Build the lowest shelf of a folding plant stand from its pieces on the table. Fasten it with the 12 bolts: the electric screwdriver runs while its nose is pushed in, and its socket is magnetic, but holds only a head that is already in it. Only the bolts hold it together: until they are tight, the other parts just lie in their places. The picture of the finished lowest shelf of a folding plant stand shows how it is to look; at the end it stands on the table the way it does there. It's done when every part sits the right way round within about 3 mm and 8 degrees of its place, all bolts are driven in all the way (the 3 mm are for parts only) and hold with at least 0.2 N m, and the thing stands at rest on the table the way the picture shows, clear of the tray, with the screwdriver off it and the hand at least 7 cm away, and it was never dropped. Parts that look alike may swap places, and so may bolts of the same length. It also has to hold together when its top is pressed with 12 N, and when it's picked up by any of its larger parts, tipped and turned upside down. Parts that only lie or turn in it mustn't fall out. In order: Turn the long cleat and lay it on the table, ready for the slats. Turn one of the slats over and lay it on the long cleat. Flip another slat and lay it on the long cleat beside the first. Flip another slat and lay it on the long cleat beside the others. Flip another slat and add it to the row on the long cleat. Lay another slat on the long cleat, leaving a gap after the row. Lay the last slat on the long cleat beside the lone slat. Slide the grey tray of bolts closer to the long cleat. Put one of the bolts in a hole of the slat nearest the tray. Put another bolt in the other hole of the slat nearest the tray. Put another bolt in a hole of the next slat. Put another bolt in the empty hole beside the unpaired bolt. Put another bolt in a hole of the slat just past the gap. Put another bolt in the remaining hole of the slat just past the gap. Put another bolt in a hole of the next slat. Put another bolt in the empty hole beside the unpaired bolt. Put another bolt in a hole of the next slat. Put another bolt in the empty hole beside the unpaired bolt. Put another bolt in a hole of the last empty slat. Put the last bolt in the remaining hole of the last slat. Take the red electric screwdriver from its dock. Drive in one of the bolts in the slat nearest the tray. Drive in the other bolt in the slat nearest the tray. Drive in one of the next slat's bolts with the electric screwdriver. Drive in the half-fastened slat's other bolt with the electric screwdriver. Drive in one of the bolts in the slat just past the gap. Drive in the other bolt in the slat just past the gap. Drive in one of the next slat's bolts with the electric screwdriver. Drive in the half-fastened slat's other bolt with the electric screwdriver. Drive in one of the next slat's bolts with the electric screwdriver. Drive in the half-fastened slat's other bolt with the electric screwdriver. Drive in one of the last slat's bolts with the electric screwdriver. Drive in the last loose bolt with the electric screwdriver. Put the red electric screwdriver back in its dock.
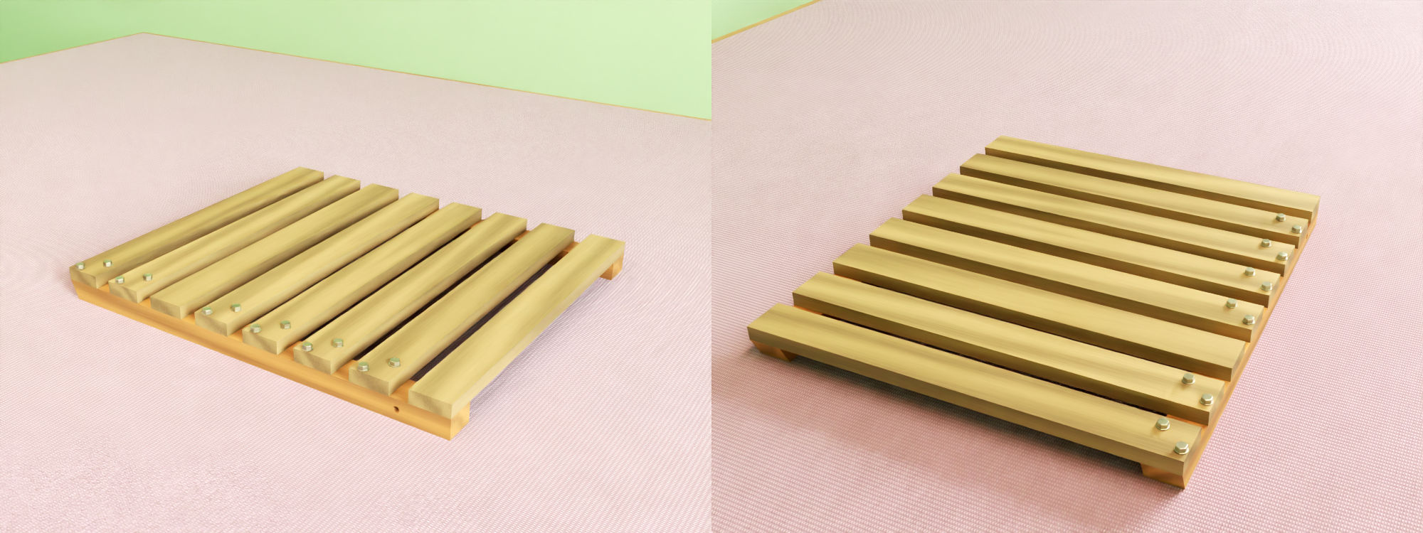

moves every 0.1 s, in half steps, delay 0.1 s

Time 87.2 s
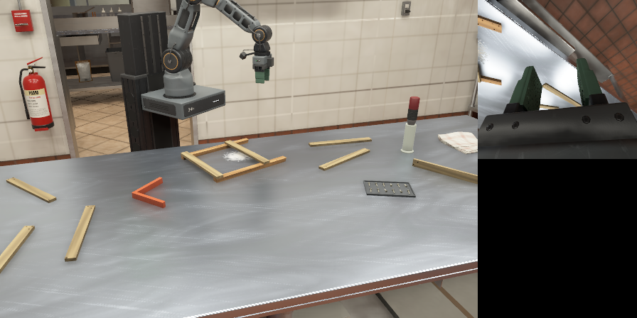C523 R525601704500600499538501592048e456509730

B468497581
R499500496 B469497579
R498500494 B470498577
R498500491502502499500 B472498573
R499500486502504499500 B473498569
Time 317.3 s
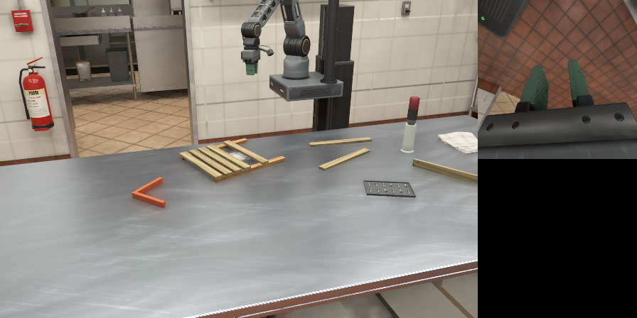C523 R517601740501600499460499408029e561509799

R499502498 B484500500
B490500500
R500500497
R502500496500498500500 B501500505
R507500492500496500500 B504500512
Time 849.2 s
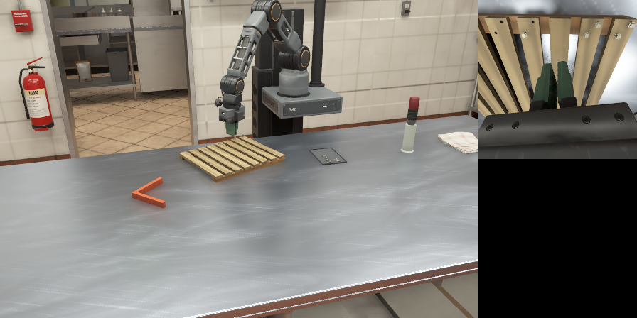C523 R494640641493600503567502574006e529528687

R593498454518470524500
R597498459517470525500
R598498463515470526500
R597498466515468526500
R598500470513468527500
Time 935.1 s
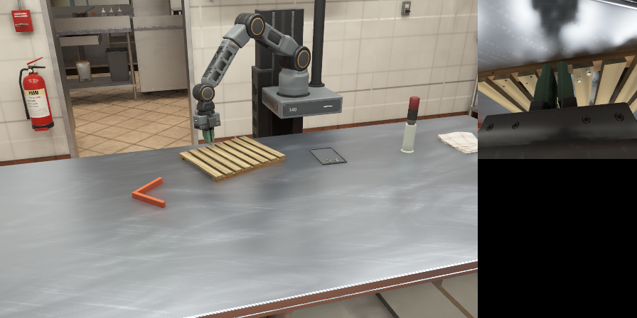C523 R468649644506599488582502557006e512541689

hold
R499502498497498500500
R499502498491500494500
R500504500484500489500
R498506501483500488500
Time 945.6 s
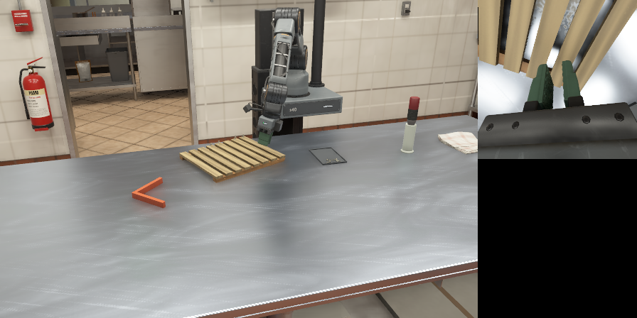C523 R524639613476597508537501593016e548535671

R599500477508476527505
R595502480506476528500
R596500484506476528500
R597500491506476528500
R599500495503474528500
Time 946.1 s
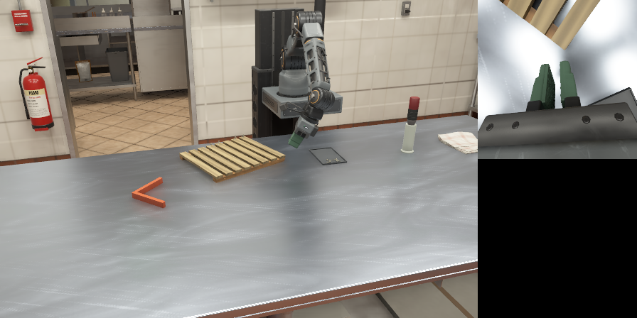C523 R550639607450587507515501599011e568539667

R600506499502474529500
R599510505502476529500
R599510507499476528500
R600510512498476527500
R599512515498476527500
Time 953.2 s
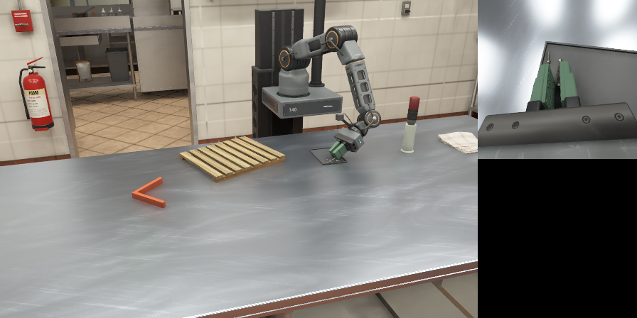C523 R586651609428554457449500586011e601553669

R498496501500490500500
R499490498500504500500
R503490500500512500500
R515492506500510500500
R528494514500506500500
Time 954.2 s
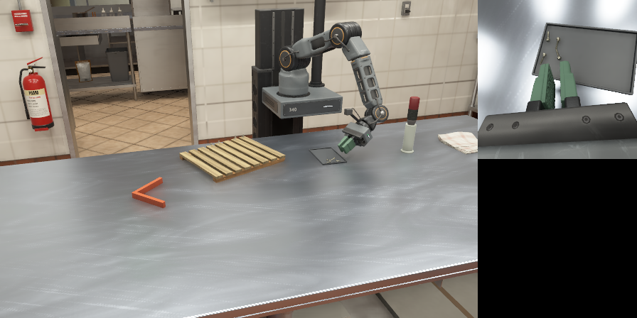C523 R596648615428554457449500586011e606550674

hold
hold
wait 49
R495502496500498500500
R486504491500494500500
R473504485500488500504
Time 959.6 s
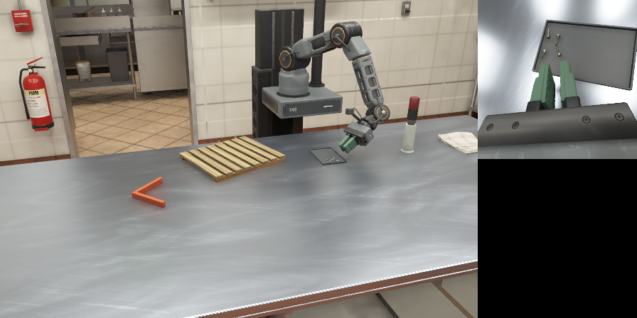C523 R597648615428554457448500586011e606550674

R465502481500482500500
R461502479500480500500
R463504478500480500500
R471508482500484500500
R484512489500490500500
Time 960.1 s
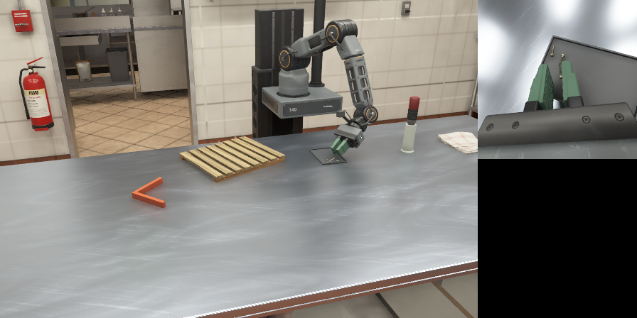C523 R588649610435554446436500577015e600548672

R494514495
R499514498
R500510500500500500503
R500504500
hold
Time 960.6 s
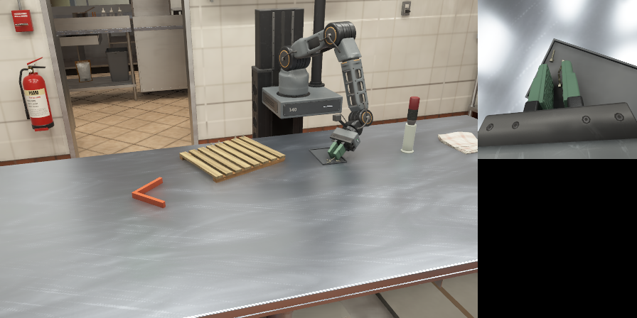C523 R586652609438554443433500574015e599549670

R498504501500500500484
hold
R500504500
hold
hold
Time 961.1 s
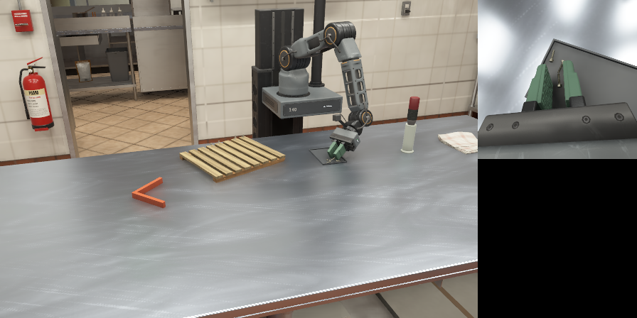C523 R586652609438554443433500574018e599549670

R500504500502500499500
hold
hold
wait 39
R500500500
R501488502
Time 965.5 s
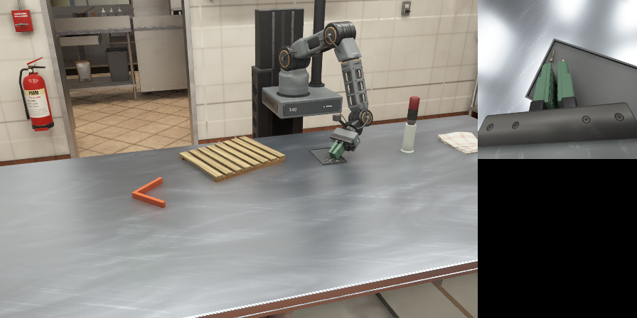C523 R586652609438554443433500574006e599549670

R502470503
R495450504502504499500
R480444500504510495500
R444458493509522488500
R410476488514534482500
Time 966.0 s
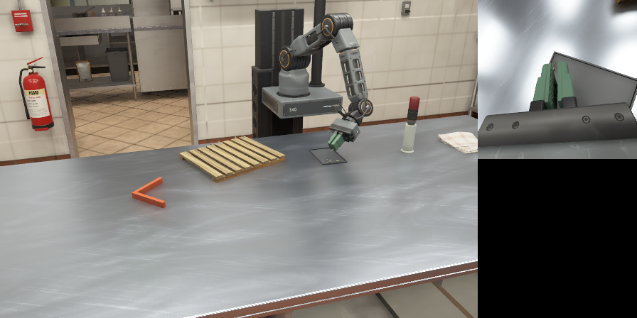C523 R583642609437557448436501577006e596541673

R397488484515540476500
R397492484512540476500
R400494488510538477500
R398494492509538476500
R396496499508538474500
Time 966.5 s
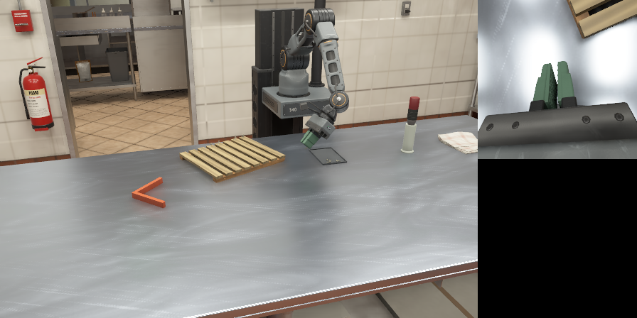C523 R556639605438575478468501595006e579537670

R397500504506538475500
R399502507503536475500
R400502508501536474500
R399502512499538476500
R398504515499538476500
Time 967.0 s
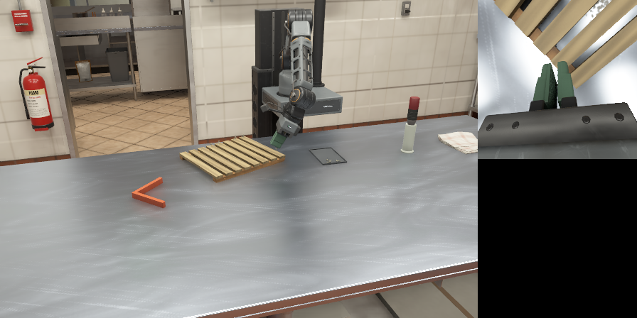C523 R528639606454589500503502600006e560537668

R403504521496536475500
R407504526495536476500
R406504529493536478500
R405504530491536479500
R402504537489536479500
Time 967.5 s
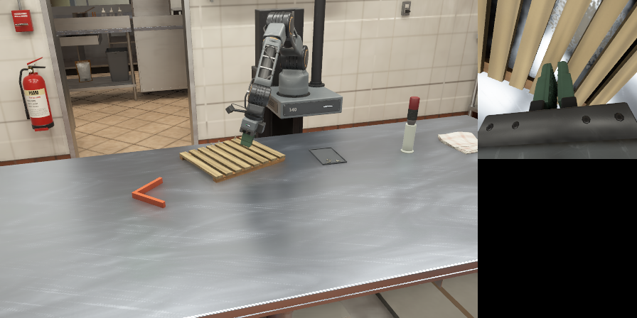C523 R502640612476597508537502593006e541539670

R402502540489534479500
R406502542487534480500
R410502544485536481500
R412502550484536482500
R413502551484534482500
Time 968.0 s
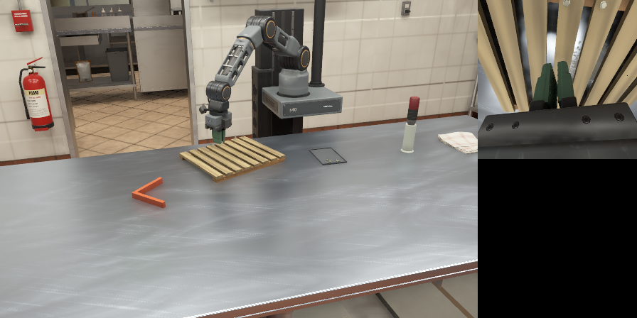C523 R476641624497600500566502575006e523543677

R419502549483532485500
R430506541486528488500
R454520522491518494500
R480532507496508498500
R497526500
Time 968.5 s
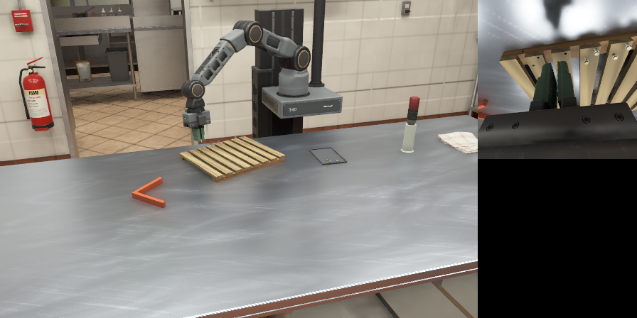C523 R459644634506599488582502558006e510548686

R501514502
R503508500
R502506499
R500504500
hold
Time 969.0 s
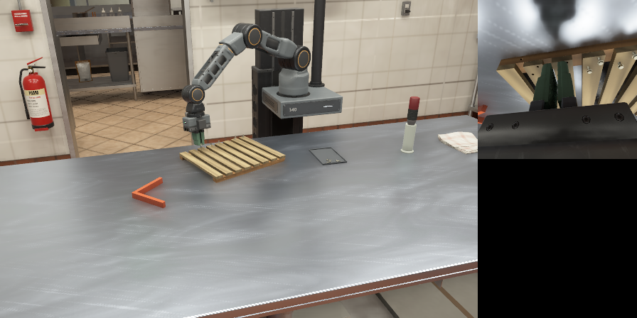C523 R459647634506599488582502557006e509550685

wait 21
R500502500
R501504502
R501506502
R500506500
hold
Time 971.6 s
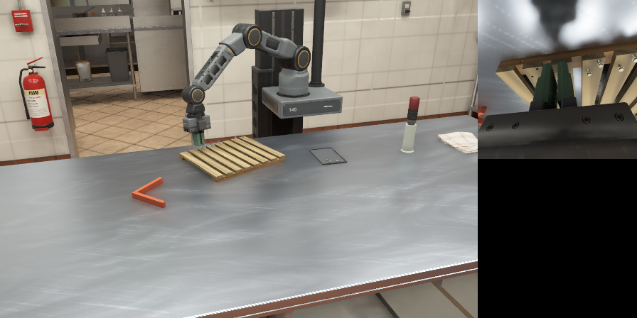C523 R459648634506599488582502557006e509550685

R502504499
hold
R503502500
R502502499
hold
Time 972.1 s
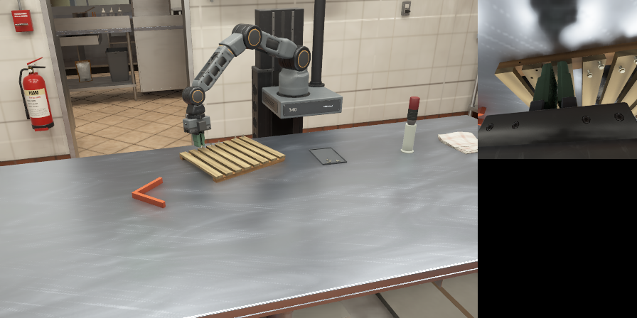C523 R459649634506599487582502557006e509551685

hold
R500498500499500498500
hold
R499500498
hold
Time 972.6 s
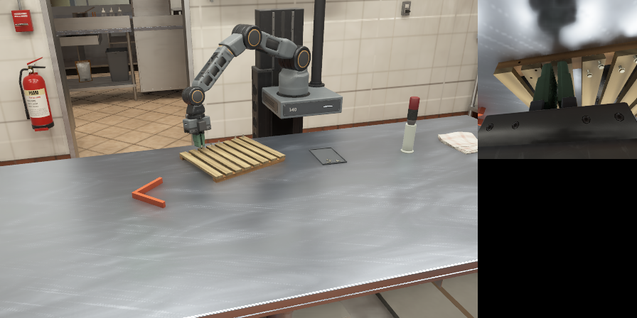C523 R459649634507599487582502557006e509551685

R500500497
R499500498495500496500
R499502498487500490500
R498502501483500488500
R498504501481500489500
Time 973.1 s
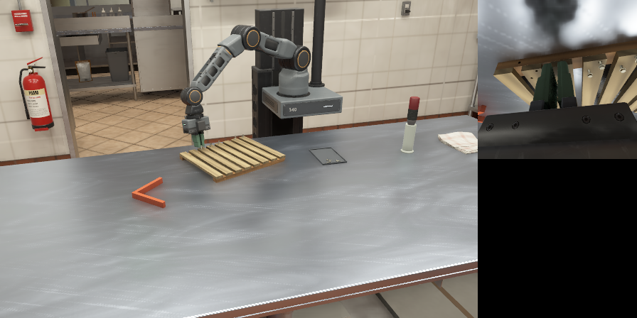C523 R459649633511598481582501557006e508552686

R501504502481500489500
R500504503484500489500
R500502500491500492500
R500502500
hold
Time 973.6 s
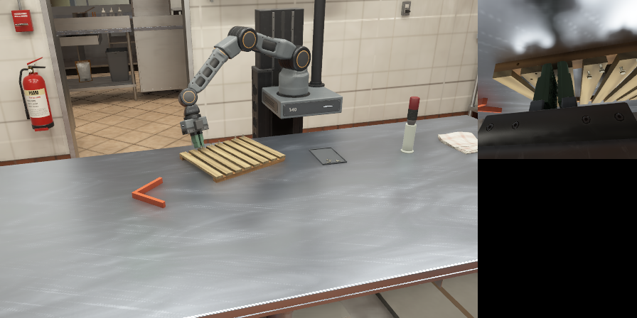C523 R459650634520593470582501557006e505553689

hold
hold
hold
R500498500500500500515
R500498500500500500507
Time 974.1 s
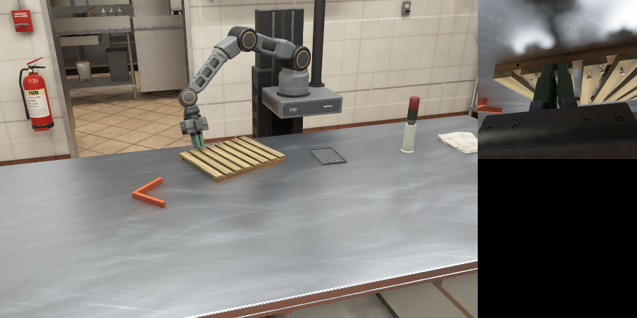C523 R459650634520593470582501557006e505554689

R500500500
hold
hold
hold
hold
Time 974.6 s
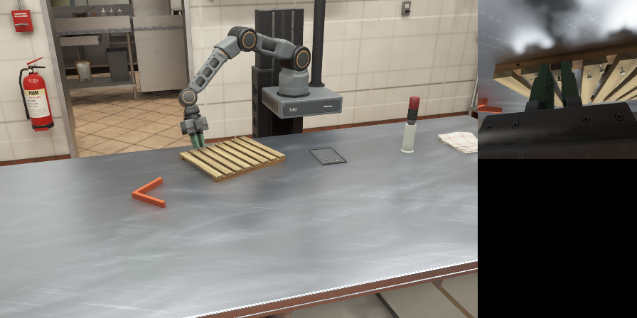C523 R459650634520593470582501557013e505554689

hold
hold
hold
hold
hold
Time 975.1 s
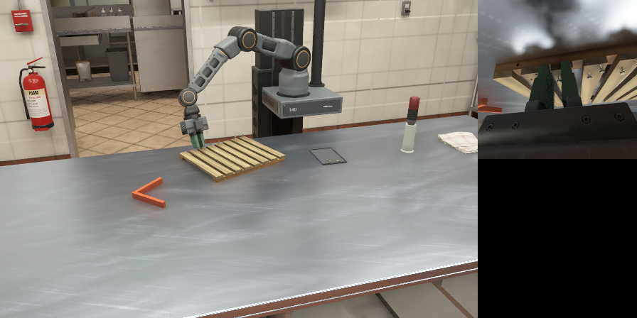C523 R459650634520593470582501557013e505554689

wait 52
R500498500
R500486503
R499472506500502500500
R510460500505510504500
R526456488512520509500
R548468468521532511500
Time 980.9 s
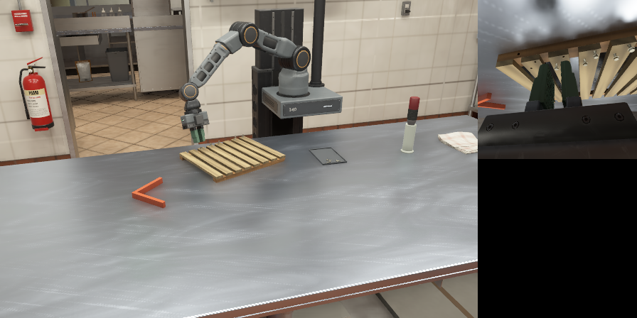C523 R460644634516594471585501553013e506549690

R567484456527542512500
R578496450529546511500
R579498452532548508500
R579498455532548506500
R580496456532548503503
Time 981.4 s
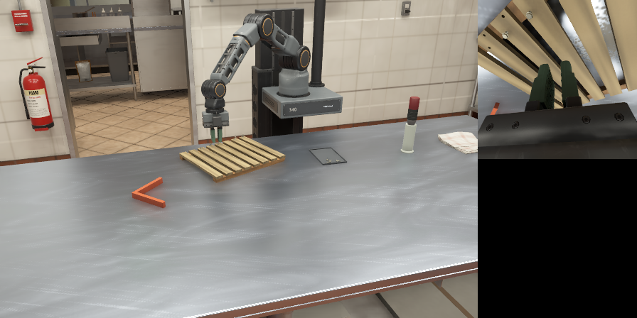C523 R479640622500600493599501517013e521541681

R584496461533548500500
R587496466533548497500
R591498471532546496496
R595498473531546491495
R596500474530548487500
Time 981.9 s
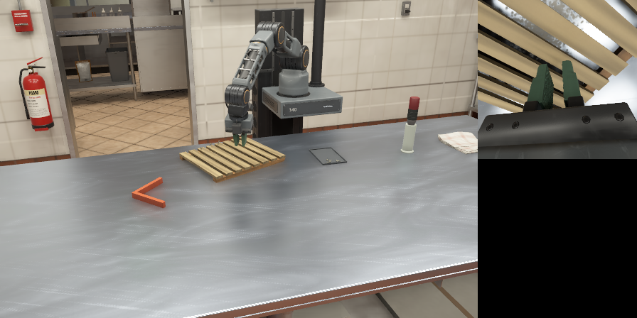C523 R503640613505597522596501474016e532548669

R596500474529548485500
R597500479528548484500
R598500483527548482500
R599502487526546478500
R600504489523546475500
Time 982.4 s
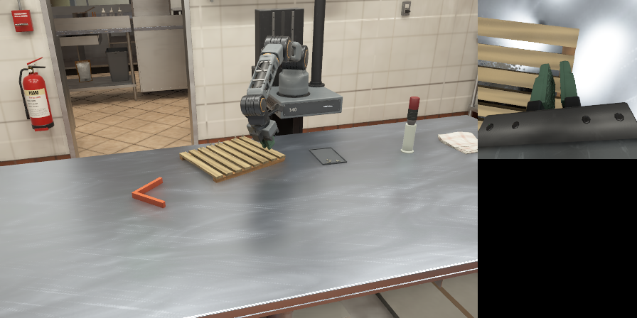C523 R529639607532587538576501434011e538560661

R600506492519548473500
R599506495517548472500
R597508499515550471500
R594510498512548470500
R589514497510546470500
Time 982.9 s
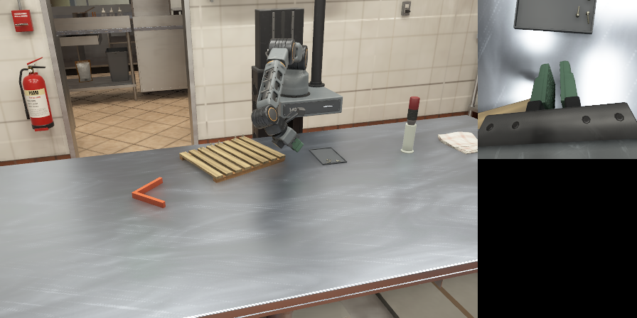C523 R557641606567567530540500409011e542562659

R580518496507542472500
R550524497503528480500
R522530499501514492500
R504522499
R500508500
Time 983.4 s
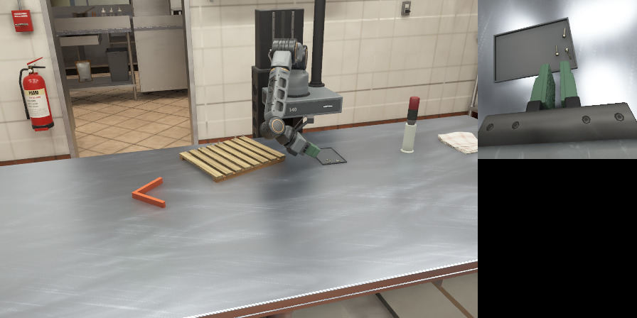C523 R571647606583554514516501401011e545562659

hold
hold
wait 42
R510502503
R524502505
R540502507
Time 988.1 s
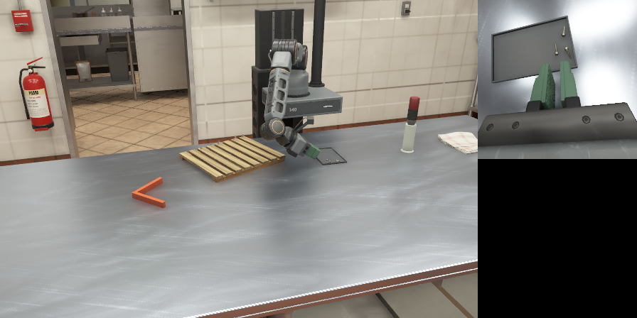C523 R572648606583554514516500401011e545563658

R549504511
R543506510
R529508505
R515510503
R504512502
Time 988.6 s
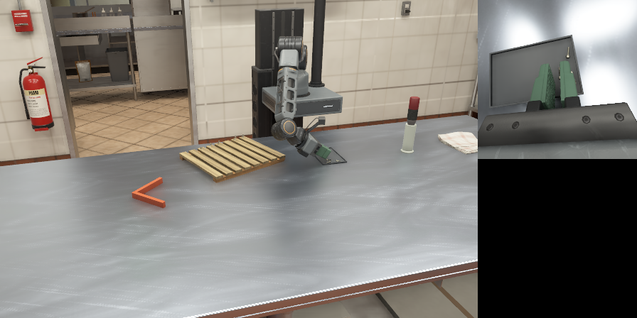C523 R581649608583554514516500401011e550560658

R503508500499506498500
R504504502499514498500
R505500504500518500500
R504500505500520500500
R504502505500520500500
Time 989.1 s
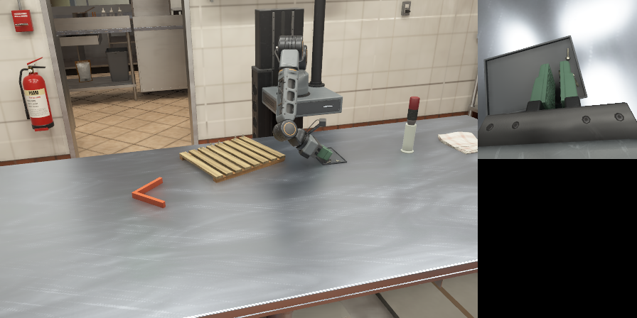C523 R583651609584553507508500400011e551559658

R504500505500520500500
R505500504500516500500
R504498502500512500500
R503494500500502500500
R500488497500490500500
